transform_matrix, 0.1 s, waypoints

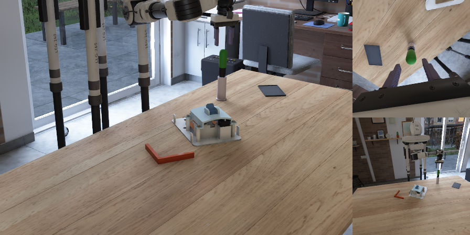R 505 245 262, -1 1 -100, -50 -87 0, 56. Base. Camera 1661 -1575 779, -57 73 -37, 79 61 0
matrix: 0.867 -0.498 -0.009 0.505 -0.498 -0.867 0.007 0.245 -0.012 -0.002 -1.000 0.262; gripper: 0.056
base: 0.000 0.000 0.000

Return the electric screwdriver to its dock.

done
